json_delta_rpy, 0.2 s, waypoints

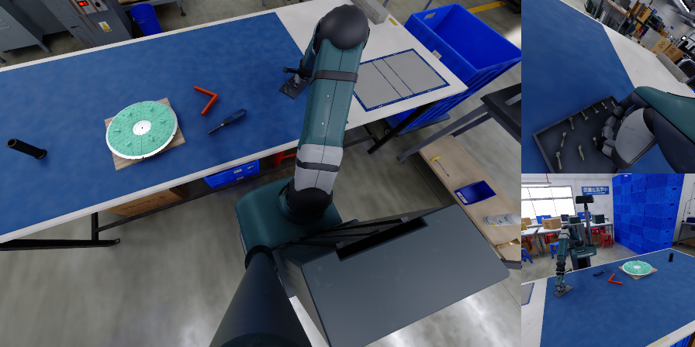R 645 -263 2, 8 12 -99, 80 -60 -1, 0, tips 18 40 105, 19 54 107, 6 45 63. Base. Camera -7 155 676, 34 -12 -93, -33 -95 0

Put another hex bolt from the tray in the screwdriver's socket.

{"arm": {"position": {"x": 0.0, "y": 0.0, "z": 5.0}, "rotation": {"roll": -0.1, "pitch": 0.1, "yaw": -0.1}, "thumb": {"thumb_x": 0.0, "thumb_y": 2.5, "thumb_z": -1.1}, "index": {"index_x": 0.5, "index_y": -2.4, "index_z": -0.7}, "middle": {"middle_x": 0.0, "middle_y": 0.1, "middle_z": 0.0}}}
